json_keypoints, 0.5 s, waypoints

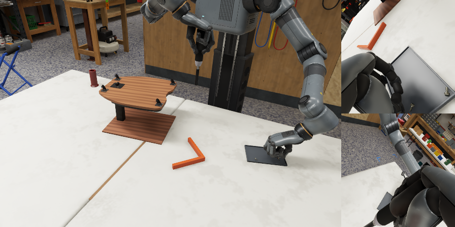R 484 160 1140, -5 8 -100, -60 80 9, 14, tips 6 32 121, 25 65 124, 6 59 123, -14 43 57. L 410 495 780, 9 3 -100, -49 87 -2, 0, tips 17 -40 107, 24 -52 109, 6 -44 67, -13 -42 59. Base. Camera 1197 638 1406, -64 -55 -54, -66 75 2
{"right": {"points": [489.5, 150.2, 1259.4, 494.0, 146.2, 1138.4, 473.8, 173.1, 1141.5], "thumb": [6.2, 31.9, 121.1], "index": [25.2, 64.8, 123.9], "middle": [5.6, 59.4, 122.9], "ring": [-13.5, 42.7, 56.7]}, "left": {"points": [399.3, 491.5, 899.2, 404.8, 503.8, 779.5, 414.6, 486.3, 779.8], "thumb": [16.9, -40.5, 107.4], "index": [24.3, -51.7, 109.2], "middle": [5.6, -43.9, 66.9], "ring": [-13.4, -41.8, 59.2]}, "base": [0.0, 0.0, 0.000]}

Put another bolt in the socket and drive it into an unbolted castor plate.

{"right": {"points": [489.2, 150.1, 1260.5, 489.7, 151.6, 1140.1, 477.7, 167.5, 1141.9], "thumb": [15.9, 62.8, 108.2], "index": [24.2, 48.9, 118.2], "middle": [5.6, 48.4, 116.9], "ring": [-13.3, 42.1, 56.9]}, "left": {"points": [398.9, 491.5, 902.8, 405.2, 503.0, 783.1, 414.9, 485.3, 783.6], "thumb": [18.0, -43.3, 106.2], "index": [24.4, -48.1, 107.0], "middle": [5.6, -43.9, 66.2], "ring": [-13.3, -42.2, 59.5]}}
